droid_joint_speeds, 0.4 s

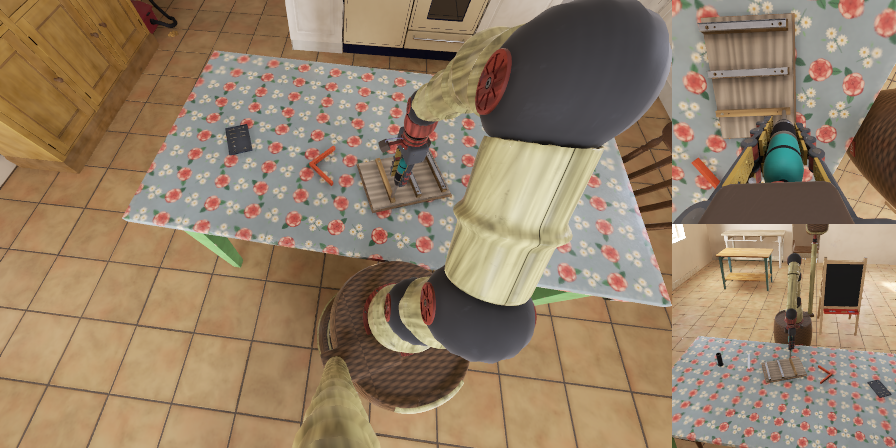R joints 24 -5 35 109 -1 41 72, 423 -177 925, 0 -2 -100, -100 8 0, 34. Torso joints 164. Base. Camera 30 171 1632, 38 -13 -91, -31 -95 0

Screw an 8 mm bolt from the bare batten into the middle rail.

[0.00, 0.00, 0.00, 0.00, 0.00, 0.00, 0.00, 1.00, 0.000, 0.000, 0.000, 0.000]
